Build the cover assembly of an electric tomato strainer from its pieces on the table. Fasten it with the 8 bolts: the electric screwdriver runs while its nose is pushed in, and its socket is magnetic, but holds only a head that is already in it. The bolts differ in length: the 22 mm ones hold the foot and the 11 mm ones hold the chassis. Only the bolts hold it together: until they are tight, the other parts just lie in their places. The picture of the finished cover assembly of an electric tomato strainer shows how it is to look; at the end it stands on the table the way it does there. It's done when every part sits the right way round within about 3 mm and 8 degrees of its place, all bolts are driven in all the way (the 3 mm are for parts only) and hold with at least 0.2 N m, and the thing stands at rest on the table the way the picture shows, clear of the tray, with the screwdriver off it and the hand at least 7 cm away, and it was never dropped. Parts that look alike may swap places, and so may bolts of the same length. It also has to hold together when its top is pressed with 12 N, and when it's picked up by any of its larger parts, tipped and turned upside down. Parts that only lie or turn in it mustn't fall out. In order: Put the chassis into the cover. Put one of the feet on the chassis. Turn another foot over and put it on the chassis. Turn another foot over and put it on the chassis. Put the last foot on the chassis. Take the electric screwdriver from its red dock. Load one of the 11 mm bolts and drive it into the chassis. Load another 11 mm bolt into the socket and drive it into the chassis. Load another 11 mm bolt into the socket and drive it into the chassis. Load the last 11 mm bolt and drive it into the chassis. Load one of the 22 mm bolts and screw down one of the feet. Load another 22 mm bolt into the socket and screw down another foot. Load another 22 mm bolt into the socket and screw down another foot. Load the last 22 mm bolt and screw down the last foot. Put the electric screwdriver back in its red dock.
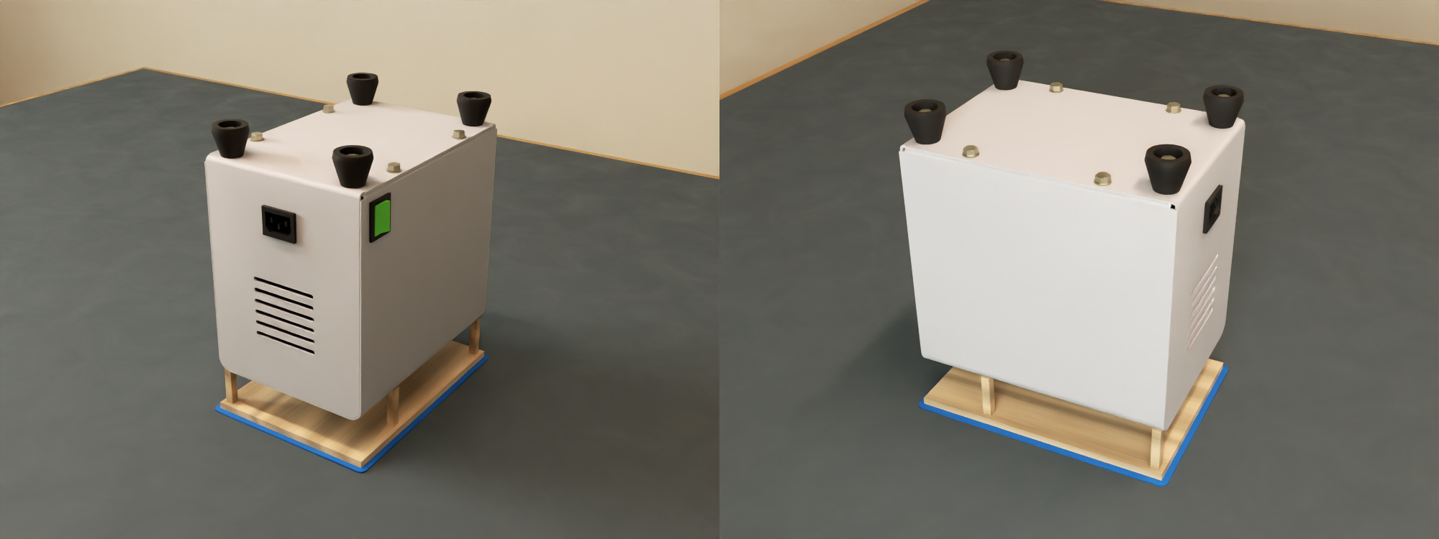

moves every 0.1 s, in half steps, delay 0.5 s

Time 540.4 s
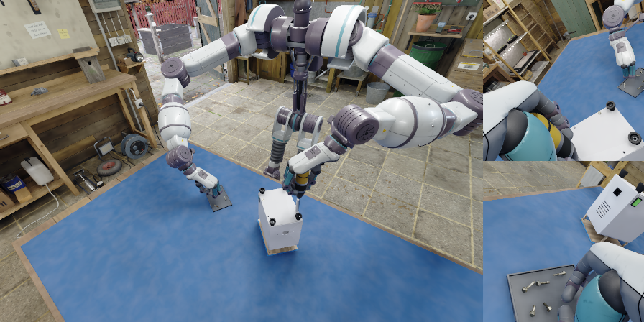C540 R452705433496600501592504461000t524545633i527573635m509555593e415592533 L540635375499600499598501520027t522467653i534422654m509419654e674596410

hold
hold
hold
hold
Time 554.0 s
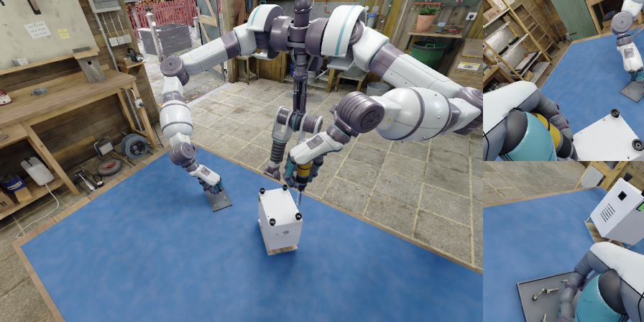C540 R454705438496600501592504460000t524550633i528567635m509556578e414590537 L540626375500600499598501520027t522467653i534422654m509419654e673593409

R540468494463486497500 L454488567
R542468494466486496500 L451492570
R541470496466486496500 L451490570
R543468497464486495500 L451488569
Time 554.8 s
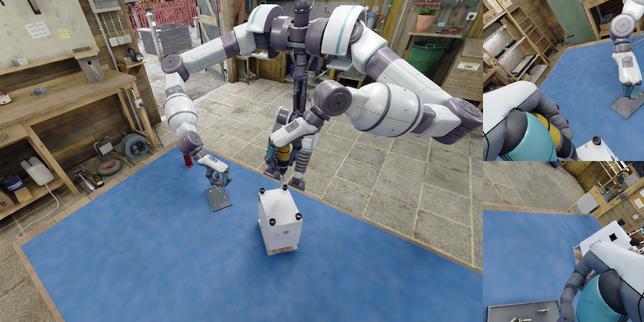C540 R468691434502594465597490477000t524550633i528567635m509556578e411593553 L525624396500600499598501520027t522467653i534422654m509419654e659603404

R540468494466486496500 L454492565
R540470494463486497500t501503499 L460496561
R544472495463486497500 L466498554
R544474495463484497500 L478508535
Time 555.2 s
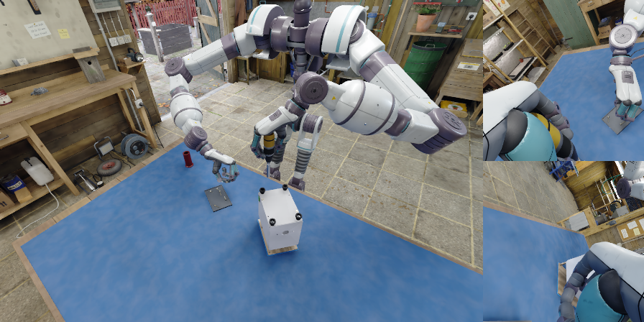C540 R476684433507583445598484489000t524550633i528567635m509556578e413599560 L516622409500600499598501520027t522467653i534422654m509419654e649607402

R540474494463484497500 L489518513
R541474490466486496500 L497516501
R542470486466486496500
R540470487465486497500 L502498501
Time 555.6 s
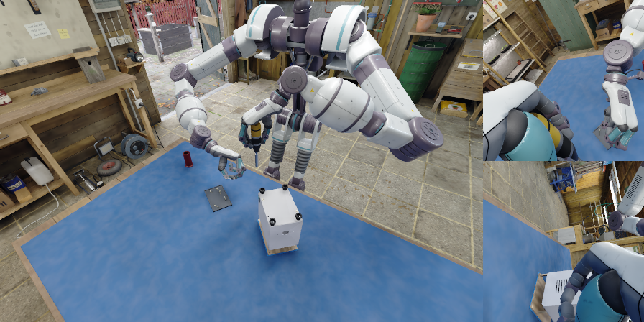C540 R486676430517564425598481507000t524550633i528567635m509556578e418612568 L506621425500600499598501520027t522467653i534422654m509419654e631614400

R537476490467488498500
R529482494473490498500
R522486496482492497500
R513490498490496499500
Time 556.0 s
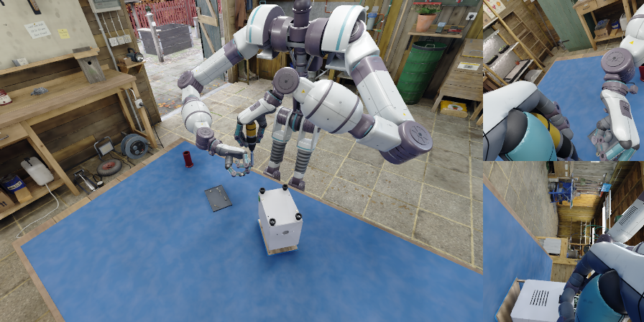C540 R495669428528542414596483522000t525550633i528567635m509556578e425624571 L503624428500600499598501520027t522467653i534422654m509419654e629616401

hold
R500498500498500499500
Li497515495
hold
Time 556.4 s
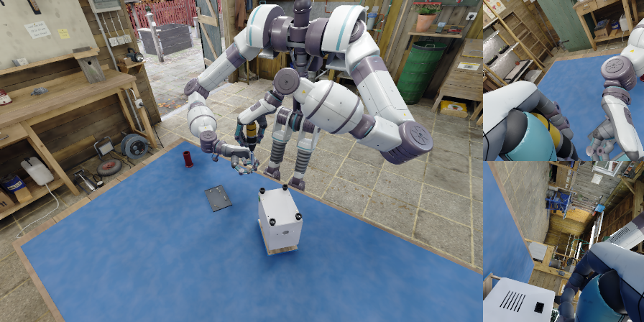C540 R502663426536522409593487534000t525550633i528567635m509556578e430632571 L503624428500600499598501520027t522467653i534422654m509419654e629616401

hold
hold
hold
Lt503467489
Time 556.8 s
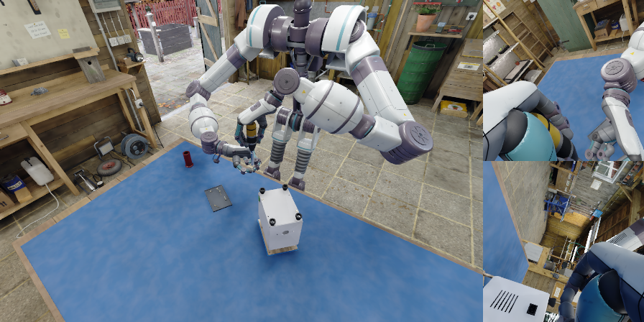C540 R504662425537520409593488535000t525550633i528567635m509556578e431633571 L504624428499600499598501520027t522467653i534422654m509419654e629616401

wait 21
Ri501494496
hold
hold
hold
hold
hold
hold
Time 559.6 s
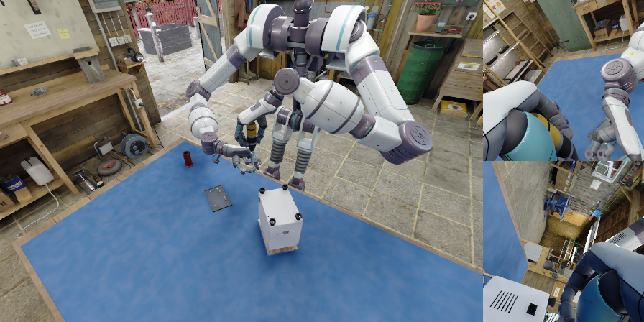C540 R504663425537519409593488535000t525550633i528567635m509556578e431633571 L503624428500600499598501520027t522467653i534422654m509419654e629616401

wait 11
Li497516495
hold
Lt503468490
Lm500518493
Li498515495
Lt503469490m500517493
hold
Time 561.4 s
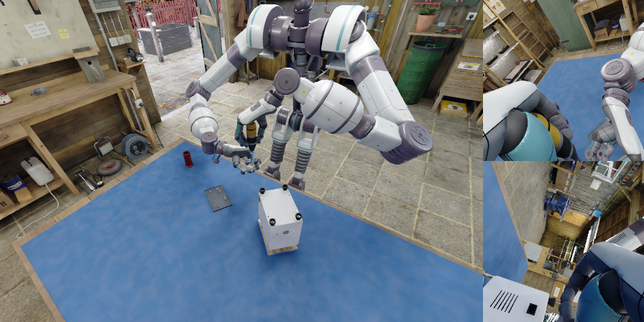C540 R504663425537519409593488535000t525550633i528567635m509556578e431633571 L503624428500600499598501520027t522467653i533422655m509419654e629616401

Lt503470490i497514495m499516493
Lt503471491
hold
Rt500503499 Lm499516494
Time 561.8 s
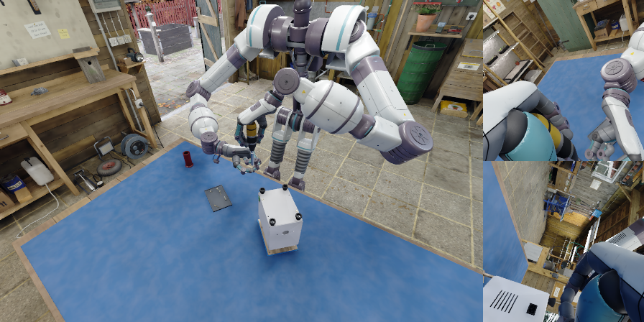C540 R504663425537519409593488535000t525550633i528567635m509556578e431633571 L503624428500600499598501520027t522468653i534422655m509419654e629616401

Lt503470490
hold
hold
Lt503469490m500517493
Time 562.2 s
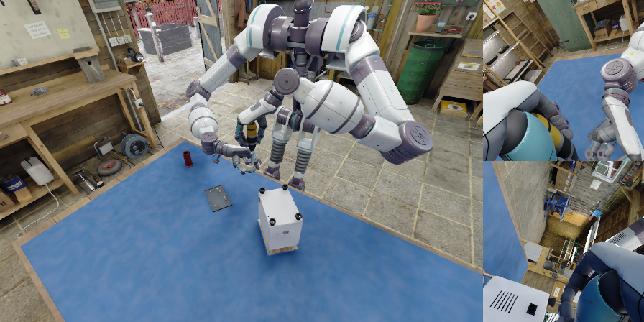C540 R504663425537519409593488535000t525550633i528567635m509556578e431633571 L503624428500600499598501520027t522468653i533422655m509419654e629616401

hold
hold
hold
hold
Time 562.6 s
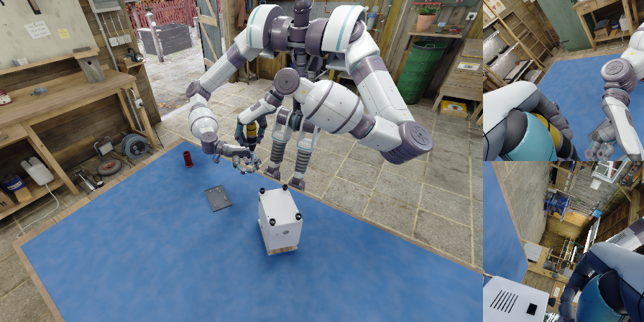C540 R504663425537519409593488535000t525550633i528567635m509556578e431633571 L503624428500600499598501520027t522468653i533422655m509419654e629616401

L500498500
L498502499501502498500
L496506499501504498500
L495506496503506499500
L495506496503506497500
R502500501 L495506494501506496500
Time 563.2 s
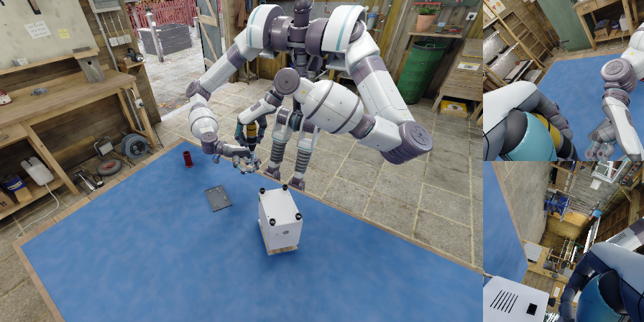C540 R504663425537519409593488535000t525550633i528567635m509556578e431633571 L503624428500600499598501520027t522468653i533422655m509419654e629616401

L495508496501506496500e497492497
L495508496501506496500
L495504496501504498500
L496506499
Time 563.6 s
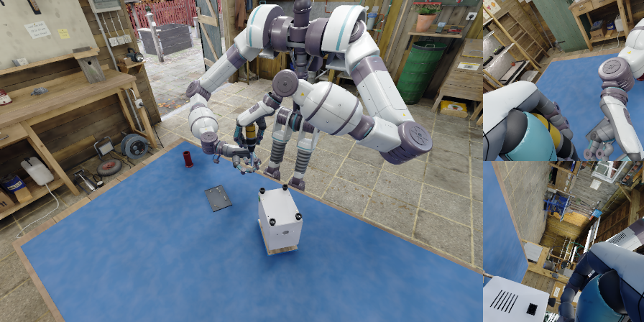C540 R504663426537519409593488535000t525550633i528567635m509556578e431633571 L503626427501600500599499517027t522468653i533422655m509419654e629616401

L498504499
L500502500
L500502500
hold
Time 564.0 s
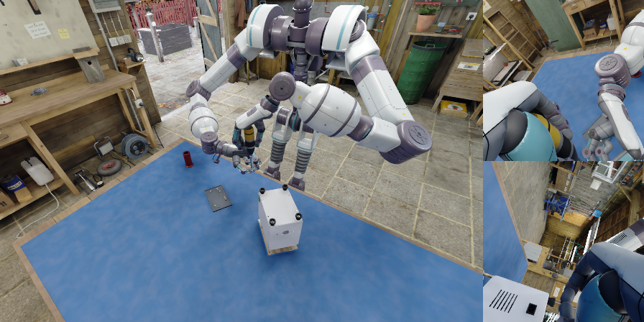C540 R504663426537519409593488535000t525550633i528567635m509556578e431633571 L502628426504600501599496512027t522468653i533422655m509419654e628615400

L499500502
L500502500
L500502500
L500500500
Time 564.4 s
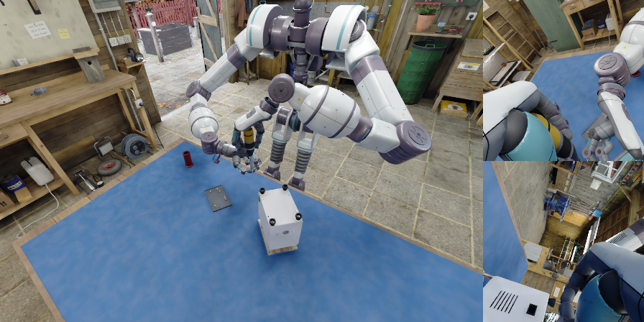C540 R504663426537519409593488535000t525550633i528567635m509556578e431633571 L501629426504600501599496512027t522468653i533422655m509419654e628616400

R500498500 L500500500
hold
L500498500
hold
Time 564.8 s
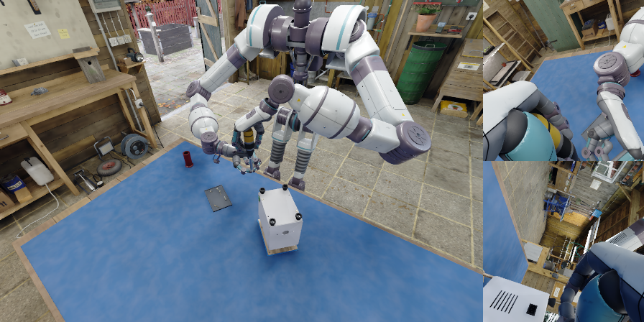C540 R504663426537519409593488535000t525550633i528567635m509556578e431633571 L501630426504600501599496512027t522468653i533422655m509419654e628616401

hold
hold
hold
hold
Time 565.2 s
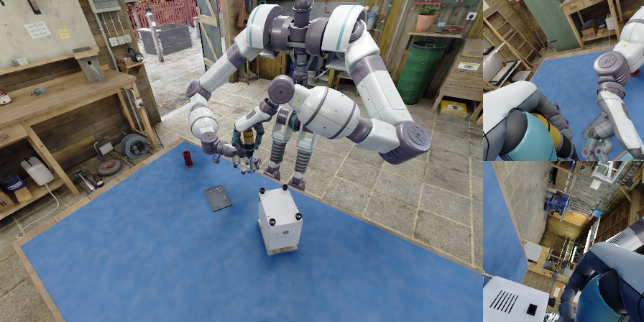C540 R504662426537519409593488535000t525550633i528567635m509556578e431633571 L501630426504600501599496512027t522468653i533422655m509419654e628616401

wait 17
Lt504469490
hold
hold
hold
hold
Lt503469490
hold
hold
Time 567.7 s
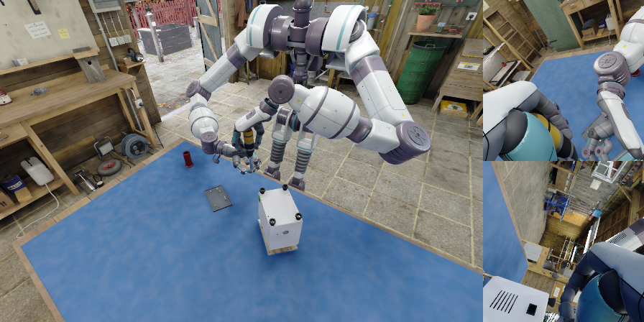C540 R504662426537519409593488535000t525550633i528567635m509556578e431633571 L501630426504600501599496512027t522468653i533422655m509419654e628616401

hold
Rt499503499
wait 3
L502498501
L504498501
L503498503t502469490
L501498504
L497498503
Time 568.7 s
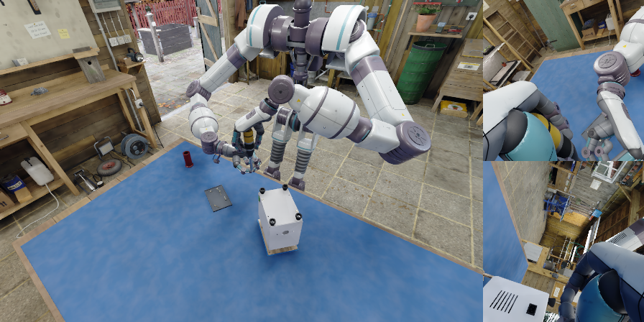C540 R504662426537519409593488535000t524550633i528567635m509556578e431633571 L501630426504600501599496512027t522468653i533422655m509419654e628616401

L494498500
L497498497
L499498496
L503498497
L506498502
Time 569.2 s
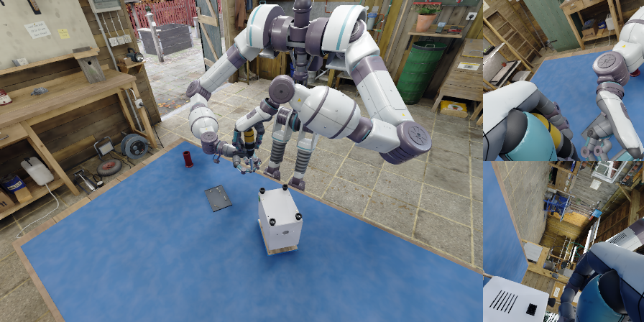C540 R504662426537519409593488535000t524550633i528567635m509556578e431633571 L502630427504600501599496512027t522468653i533422655m509419654e628616401

hold
L501498504
hold
L498500499
